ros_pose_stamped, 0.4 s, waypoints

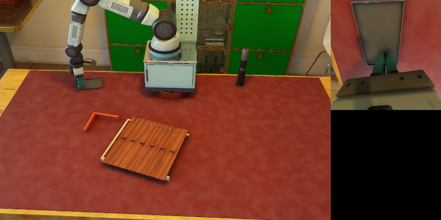R -2 -495 16, -1 -1 -100, 93 37 -1, 10. Camera 1525 58 1129, -77 -4 -64, -5 100 -1
pose: {position: {x: -0.0018, y: -0.4950, z: 0.0162}, orientation: {x: -0.561, y: -0.828, z: 0.005, w: 0.003}}
gripper: {position: 0.0102}

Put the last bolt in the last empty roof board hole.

pose: {position: {x: -0.0017, y: -0.4950, z: 0.0145}, orientation: {x: -0.561, y: -0.828, z: 0.005, w: 0.002}}
gripper: {position: 0.0002}
